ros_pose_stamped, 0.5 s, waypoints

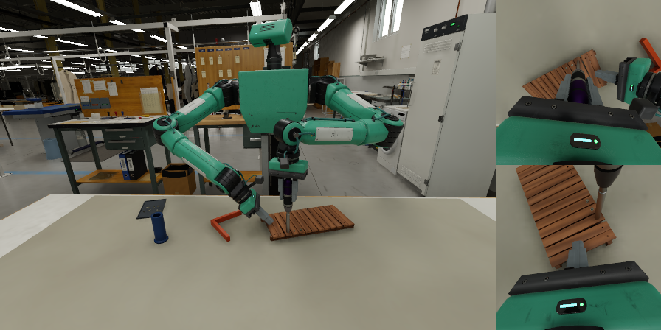R 572 30 37, -7 67 -74, 99 11 1, 0. L 614 96 158, 0 1 -100, -25 -97 -1, 29. Base. Camera 1316 118 515, -92 -20 -33, -19 98 -4
right_pose: {position: {x: 0.5724, y: 0.0304, z: 0.0371}, orientation: {x: -0.622, y: -0.696, z: -0.244, w: 0.265}}
right_gripper: {position: 0.0000}
left_pose: {position: {x: 0.6136, y: 0.0964, z: 0.1577}, orientation: {x: -0.992, y: 0.125, z: 0.000, w: 0.007}}
left_gripper: {position: 0.0294}
base: {forward: 0.0000, left: 0.0000, turn_left: 0.000}

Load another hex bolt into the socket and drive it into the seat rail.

right_pose: {position: {x: 0.5725, y: 0.0298, z: 0.0321}, orientation: {x: -0.623, y: -0.696, z: -0.241, w: 0.264}}
right_gripper: {position: 0.0011}
left_pose: {position: {x: 0.6135, y: 0.0984, z: 0.1591}, orientation: {x: -0.993, y: 0.121, z: 0.000, w: 0.001}}
left_gripper: {position: 0.0003}
base: {forward: 0.0000, left: 0.0001, turn_left: 0.000}
